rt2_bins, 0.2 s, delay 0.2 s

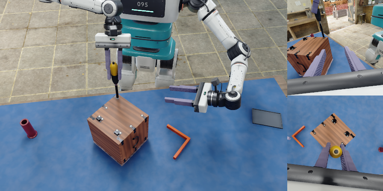R 503 -50 359, 46 7 -89, 14 -99 0, 30. L 463 178 249, -17 -95 -26, -98 18 0, 60. Base. Camera 1166 181 1091, -62 -11 -78, -17 98 1

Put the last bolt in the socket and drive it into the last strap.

0 128 128 128 128 128 128 255 128 128 128 128 128 128 136 128 128 128
